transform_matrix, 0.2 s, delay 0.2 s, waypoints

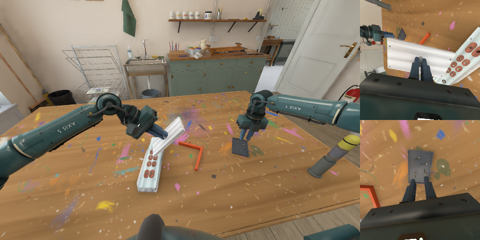R 493 -406 841, 1 0 -100, -22 -98 0, 22. L 470 -17 946, 0 -70 -71, -1 71 -70, 6. Base. Camera 115 -16 1276, 79 -15 -60, -18 -98 0
right matrix: 0.976 -0.219 0.005 0.493 -0.219 -0.976 -0.004 -0.406 0.006 0.003 -1.000 0.841; gripper: 0.022
left matrix: -1.000 -0.015 0.000 0.470 -0.011 0.712 -0.702 -0.017 0.010 -0.702 -0.712 0.946; gripper: 0.006
base: 0.000 0.000 0.000

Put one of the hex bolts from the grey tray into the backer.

right matrix: 0.823 -0.567 0.003 0.501 -0.567 -0.823 -0.004 -0.394 0.005 0.002 -1.000 0.807
left matrix: -1.000 -0.017 0.000 0.470 -0.012 0.713 -0.702 -0.017 0.012 -0.701 -0.713 0.946; gripper: 0.000
